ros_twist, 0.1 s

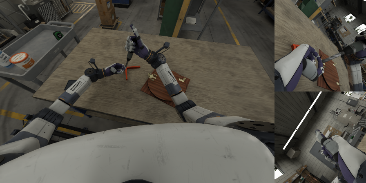R 539 -1 344, -39 82 41, 91 30 28, 0, tips 68 94 80, 22 37 68, 6 32 60, -11 29 57, -27 37 69. L 564 14 130, -37 -93 -5, -92 35 16, 0, tips 18 -40 106, 19 -53 108, 7 -44 66, -10 -42 59, -22 -41 53. Base. Camera 116 -9 607, 49 -6 -87, -13 -99 0

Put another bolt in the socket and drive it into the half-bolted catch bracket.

right_twist: {linear: {x: 0.000, y: 0.000, z: 0.000}, angular: {x: 0.00, y: 0.00, z: 0.00}}
right_gripper: {position: 0.000}
right_thumb: {thumb_x: 0.000, thumb_y: 0.000, thumb_z: 0.000}
right_index: {index_x: 0.000, index_y: 0.000, index_z: 0.000}
right_middle: {middle_x: 0.000, middle_y: 0.000, middle_z: 0.000}
right_ring: {ring_x: 0.000, ring_y: 0.000, ring_z: 0.000}
right_little: {little_x: 0.000, little_y: 0.000, little_z: 0.000}
left_twist: {linear: {x: -0.002, y: -0.004, z: 0.003}, angular: {x: 0.00, y: 0.00, z: 0.00}}
left_gripper: {position: 0.000}
left_thumb: {thumb_x: 0.000, thumb_y: 0.000, thumb_z: 0.000}
left_index: {index_x: 0.000, index_y: 0.000, index_z: 0.000}
left_middle: {middle_x: 0.000, middle_y: 0.000, middle_z: 0.000}
left_ring: {ring_x: 0.000, ring_y: 0.000, ring_z: 0.000}
left_little: {little_x: 0.000, little_y: 0.000, little_z: 0.000}
cmd_vel: {linear: {x: 0.000, y: 0.000}, angular: {z: 0.00}}
